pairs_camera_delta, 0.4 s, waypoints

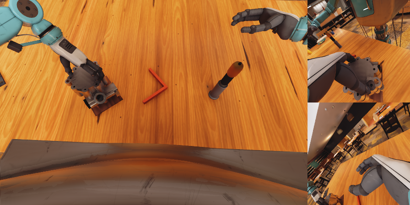R 266 -238 446, -98 16 10, -7 -79 61, 48, tips 15 16 124, 21 78 125, 4 79 125. L -266 -96 539, -14 54 83, -97 -25 0, 95, tips 14 -6 126, 19 -115 115, 4 -117 116. Base. Head 3 66. Camera 594, 0 -40 -92

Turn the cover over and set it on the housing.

R: position x=+0 y=+0 z=+0 grip=+1 thumb thumb_x=+0 thumb_y=+0 thumb_z=+0 index index_x=+0 index_y=+0 index_z=+0 middle middle_x=+0 middle_y=+0 middle_z=+0 | L: position x=+1 y=+0 z=-1 rotation rx=-0.2 ry=-0.1 rz=+0.0 grip=-16 thumb thumb_x=+1 thumb_y=-17 thumb_z=+1 index index_x=+1 index_y=+12 index_z=+6 middle middle_x=+0 middle_y=+7 middle_z=+4
